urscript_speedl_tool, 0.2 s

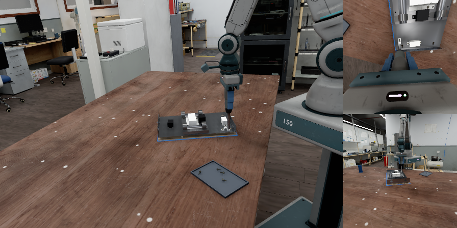R 189 371 908, 0 100 0, -2 0 100, 34. Base. Camera 497, -3 40 92, 100 7 0

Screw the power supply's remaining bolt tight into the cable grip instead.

speedl(in_tool([0.000, 0.000, 0.000, 0.00, 0.00, 0.00]), a=5)
rq_move(255)
set_base([0.000, 0.000, 0.00])
